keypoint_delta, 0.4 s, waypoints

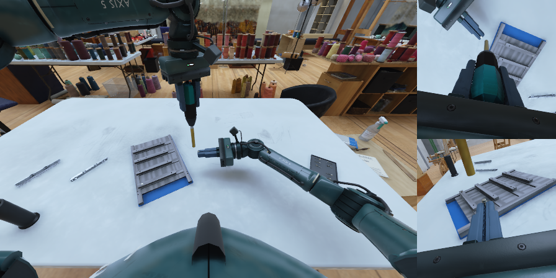R -30 408 367, -99 12 -1, -1 1 100, 2. L -54 191 360, 0 100 -1, -82 0 -57, 33. Base. Head 0 42. Camera 492, 0 67 74, 100 0 0

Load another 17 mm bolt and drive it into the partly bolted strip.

R500500500499500504500500495 L513519506528499522474499484 B500500500
